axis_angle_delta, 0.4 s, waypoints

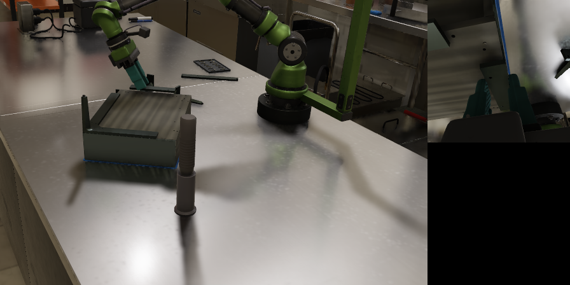R 418 -166 108, -38 28 -88, -59 -81 0, 25. Camera 977 1098 604, -49 -75 -44, -85 52 5

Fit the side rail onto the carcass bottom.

position: 0.0 0.0 -1.1; rotation: 0.26 0.66 -0.70 0.7; gripper: 0.0
